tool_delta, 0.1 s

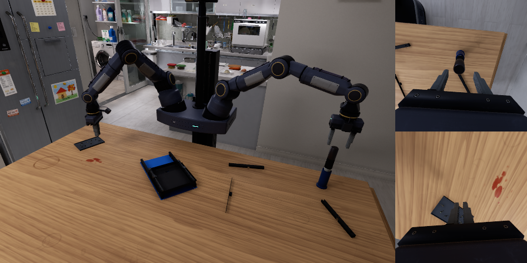R -557 626 1167, 0 100 0, -3 0 -100, 9. L 616 482 855, -1 100 1, 93 1 -37, 60. Base. Camera 723, 1 46 89, 100 -3 0

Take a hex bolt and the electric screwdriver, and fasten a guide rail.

R453477501500500521501 L500500500 B500500500
